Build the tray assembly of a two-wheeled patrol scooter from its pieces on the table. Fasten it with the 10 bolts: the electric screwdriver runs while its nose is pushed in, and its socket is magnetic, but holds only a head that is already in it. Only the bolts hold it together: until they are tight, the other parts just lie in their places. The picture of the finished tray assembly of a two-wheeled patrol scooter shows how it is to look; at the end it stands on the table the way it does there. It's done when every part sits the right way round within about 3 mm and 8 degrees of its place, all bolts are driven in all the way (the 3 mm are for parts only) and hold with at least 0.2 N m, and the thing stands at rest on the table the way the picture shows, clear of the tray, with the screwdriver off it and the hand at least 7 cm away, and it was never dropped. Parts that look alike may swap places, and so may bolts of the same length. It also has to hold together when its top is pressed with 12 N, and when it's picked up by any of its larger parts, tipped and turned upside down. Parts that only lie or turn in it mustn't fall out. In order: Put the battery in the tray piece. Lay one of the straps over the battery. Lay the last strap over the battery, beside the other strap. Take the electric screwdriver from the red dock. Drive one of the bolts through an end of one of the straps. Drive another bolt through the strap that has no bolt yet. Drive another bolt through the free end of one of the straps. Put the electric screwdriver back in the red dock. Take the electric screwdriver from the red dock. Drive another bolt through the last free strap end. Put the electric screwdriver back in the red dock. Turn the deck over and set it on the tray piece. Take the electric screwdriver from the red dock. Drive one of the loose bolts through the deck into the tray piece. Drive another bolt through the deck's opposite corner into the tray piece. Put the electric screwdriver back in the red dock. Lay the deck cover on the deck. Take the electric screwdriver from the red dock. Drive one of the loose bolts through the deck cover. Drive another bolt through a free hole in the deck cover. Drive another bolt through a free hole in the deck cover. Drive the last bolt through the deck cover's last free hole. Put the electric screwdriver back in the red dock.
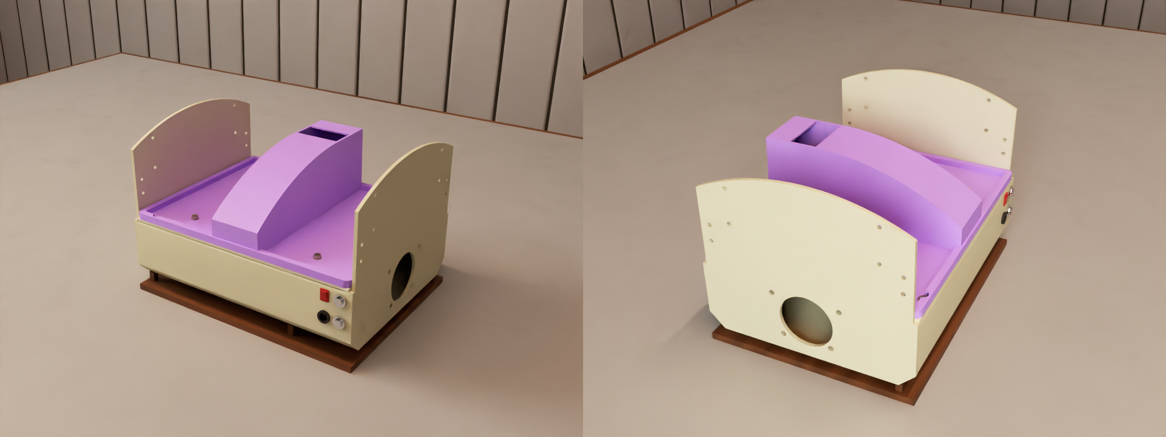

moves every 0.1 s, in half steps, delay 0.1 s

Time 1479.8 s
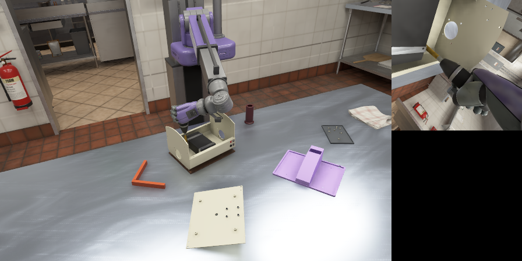C532 R473630502438518577428525436000t537565602i519531575m506529574r492526568l481528564e519603505

R496498501
R496498501i500499477
R497498499
R499500498
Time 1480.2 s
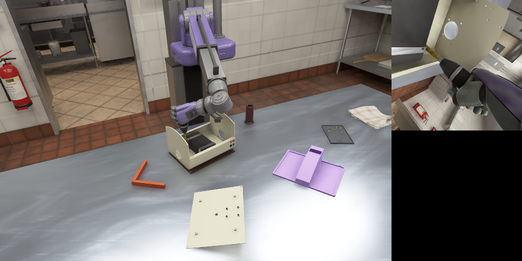C532 R472630501438519577428526436000t537565602i519531575m506529574r492526568l481528564e518603505

hold
R502498499
R503498501
R503498501
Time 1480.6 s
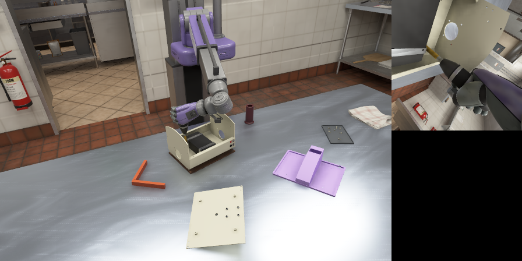C532 R473630501438518577428526436000t537565602i519531575m506529574r492526568l481528564e519603504

R503500501
R501500504
hold
R497498503
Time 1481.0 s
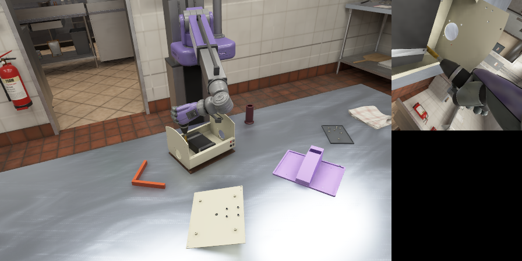C532 R473631501438519577428525436000t537565602i519531575m506529574r492526568l481528564e519603505

hold
hold
hold
hold
hold
Ri501499477
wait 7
R497500499
R497498497
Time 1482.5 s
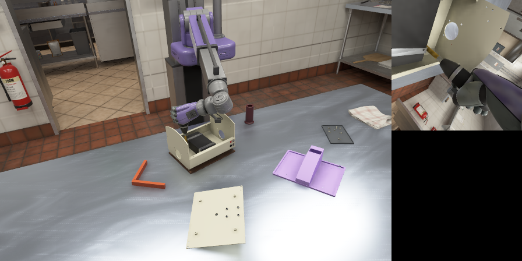C532 R473631501438519577428526436000t537565602i519531575m506529574r492526568l481528564e519603505

R498498494
R501498496
R502498499
R503500503
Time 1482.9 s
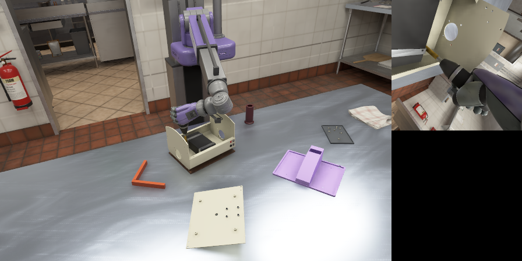C532 R473630501438518577428526436000t537565602i519531575m506529574r492526568l481528564e519603504

hold
R501498504
R499498504
R497498505
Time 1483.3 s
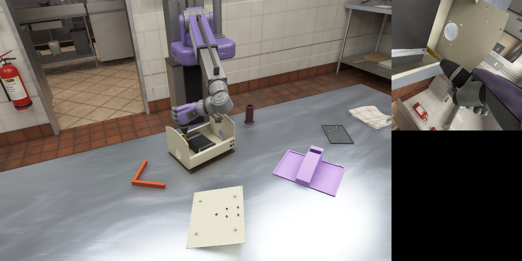C532 R473630501438518577428526436000t537565602i519531575m506529574r492526568l481528564e519603505

R496498506
R495498504
R494498502
R496498499
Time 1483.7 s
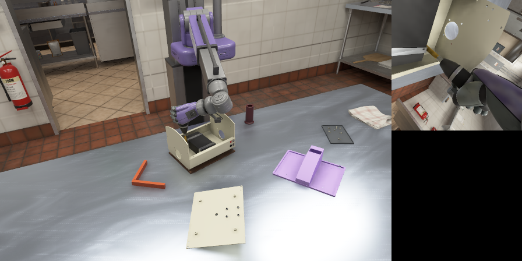C532 R472631502438519576428526436000t537565602i519531575m506529574r492526568l481528564e518603505

R497498497
hold
R499498496
R501498497
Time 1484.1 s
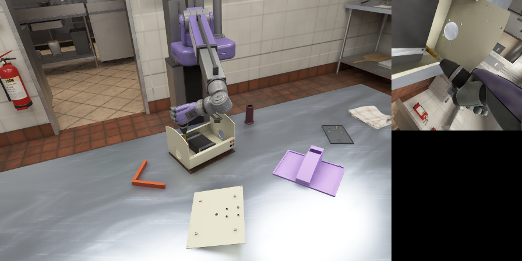C532 R472631501438519576428526436000t537565602i519531575m506529574r492526568l481528564e518603504

hold
R501500504
R501500504
hold
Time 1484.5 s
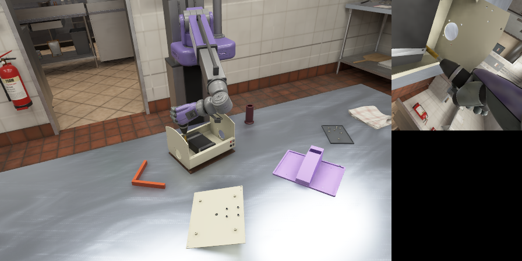C532 R472631501438519576428526436000t537565602i519531575m506529574r492526568l481528564e519603504

R501498502
Ri500499477
hold
R498498501
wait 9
R499500503
hold
R499502503i501499477
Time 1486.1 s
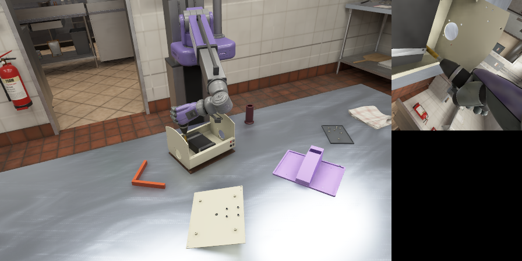C532 R472631501438519576428526436000t537565602i519531575m506529574r492526568l481528564e519603505

R498502501
R498502501
R498502501
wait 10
R498502501
hold
hold
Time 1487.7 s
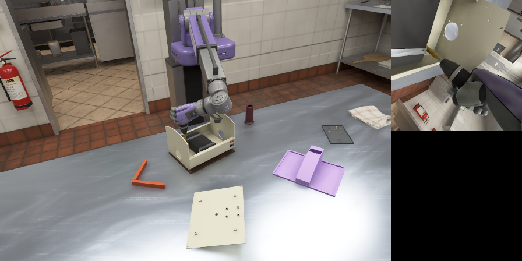C532 R472631501438520576428526435000t537565602i519531575m506529574r492526568l481528564e518603505

R500502500
hold
hold
R499504503
hold
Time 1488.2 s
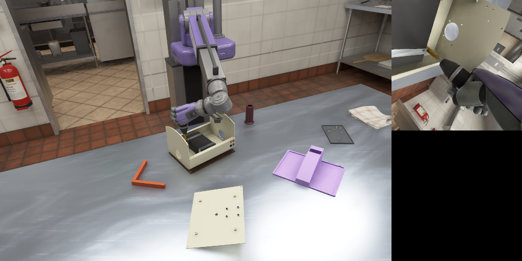C532 R472631501438520576428526435000t537565602i519531575m506529574r492526568l481528564e518603505

R500502500
hold
hold
hold
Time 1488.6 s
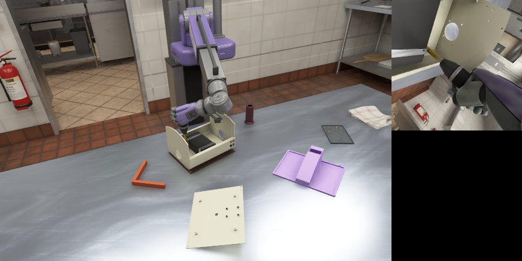C532 R472631501438520576428526435000t537565602i519531575m506529574r492526568l481528564e518603505

R498504501
hold
R500502500
hold
